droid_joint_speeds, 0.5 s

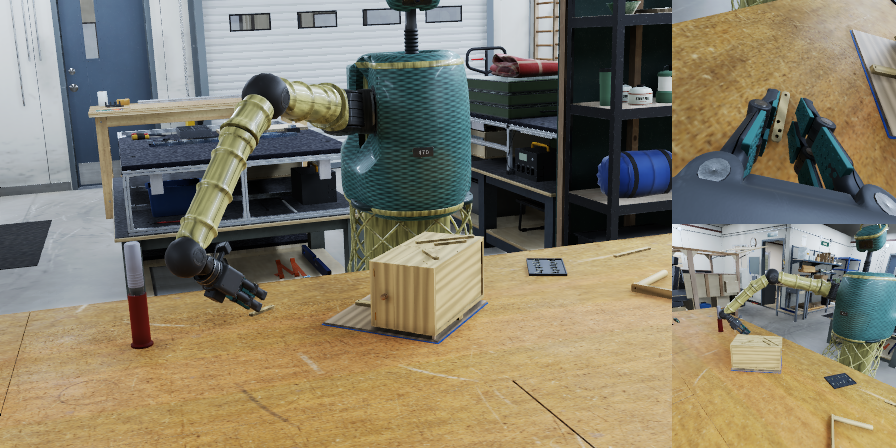R joints 106 25 -12 58 18 -97 10, 724 -508 42, -56 56 -61, 71 70 0, 22. Torso joints 611. Base. Camera 2546 -441 626, -97 7 -22, 8 100 -5

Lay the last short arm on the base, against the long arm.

[-0.04, 0.00, 0.01, -0.03, 0.00, 0.00, 0.00, 0.80, 0.000, 0.000, 0.000, 0.000]
